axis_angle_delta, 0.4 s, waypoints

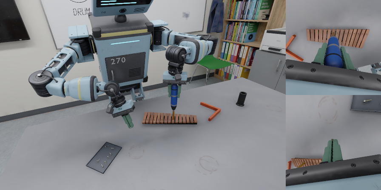R 467 -89 83, 31 24 -92, -38 -85 -36, 2. L 459 158 196, -1 0 -100, -57 -82 0, 34. Base. Camera 1058 -186 585, -84 25 -49, 32 95 -7

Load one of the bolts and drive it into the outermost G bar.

right position: -3.3 9.5 0.2; rotation: -0.11 -0.61 0.79 36.5; gripper: 0.0
left position: -0.2 0.0 -0.1; rotation: -0.38 -0.89 -0.24 0.2; gripper: 2.0
base: -0.1 0.0 0.0
